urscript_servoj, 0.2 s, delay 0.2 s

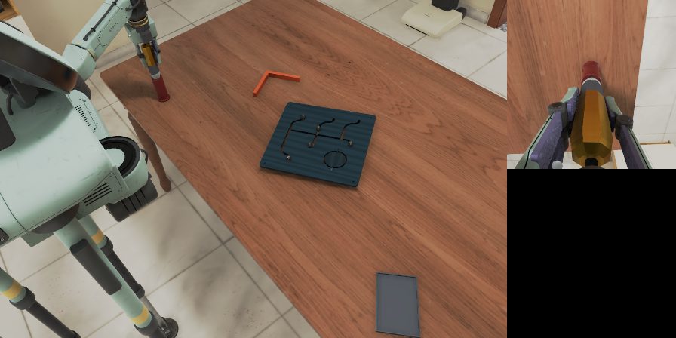R joints -93 100 82 65 -90 -99 121, 545 569 171, 0 10 -99, -100 5 0, 33. Torso joints 618. Base. Camera 178 -699 1014, 31 57 -76, 80 -58 -11
servoj([-1.6152, 1.7396, 1.4304, 1.1305, -1.5756, -1.7193, 2.1033])
rq_move(185)
set_torso([0.618])
set_base([0.000, 0.000, 0.0000])

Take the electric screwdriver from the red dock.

servoj([-1.5890, 1.6239, 1.2541, 1.1324, -1.3894, -1.8314, 2.1128])
rq_move(255)
set_torso([0.620])
